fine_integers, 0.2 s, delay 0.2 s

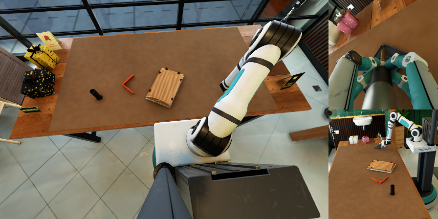R 464 -471 58, 28 -83 -48, -11 47 -88, 21, tips 0 -22 144, 17 -6 141, 10 13 140, -11 14 142, -19 -7 143. Base. Camera 0 179 836, 38 -4 -92, -10 -100 0
46436,-47142,5806,-3530,25234,-14831,2078,0,-2171,14354,1741,-647,14121,1001,1283,14044,-1056,1356,14168,-1916,-667,14273,0,0,0

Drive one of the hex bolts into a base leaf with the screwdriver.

45973,-47660,6062,-6549,25470,-15246,591,-300,-367,13255,-482,-169,12538,-199,-316,12645,238,-850,12270,883,-266,12376,0,-15,-4
